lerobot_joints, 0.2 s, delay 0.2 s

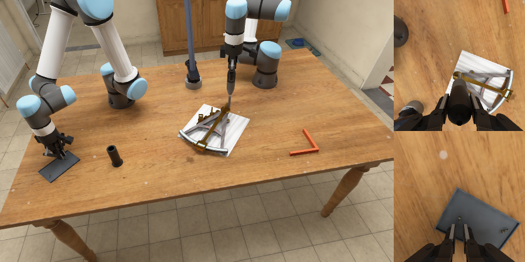R joints -50 10 130 141 90 57, 434 -665 802, 0 -2 -100, 96 -29 1, 13. L joints 29 -17 117 100 91 101, 311 129 1021, 0 1 -100, 95 -31 0, 37. Camera 1204 -166 1625, -69 10 -72, 17 98 -3
{"right_j1.pos": -49.9, "right_j2.pos": 9.8, "right_j3.pos": 130.2, "right_j4.pos": 140.6, "right_j5.pos": 90.5, "right_j6.pos": 56.7, "right_grip.pos": 15, "left_j1.pos": 29.1, "left_j2.pos": -17.2, "left_j3.pos": 117.4, "left_j4.pos": 100.3, "left_j5.pos": 90.5, "left_j6.pos": 100.9, "left_grip.pos": 43}

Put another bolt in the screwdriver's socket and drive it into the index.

{"right_j1.pos": -49.9, "right_j2.pos": 9.8, "right_j3.pos": 130.2, "right_j4.pos": 140.6, "right_j5.pos": 90.5, "right_j6.pos": 56.7, "right_grip.pos": 15, "left_j1.pos": 29.2, "left_j2.pos": -17.1, "left_j3.pos": 117.8, "left_j4.pos": 100.9, "left_j5.pos": 90.6, "left_j6.pos": 101.0, "left_grip.pos": 32}
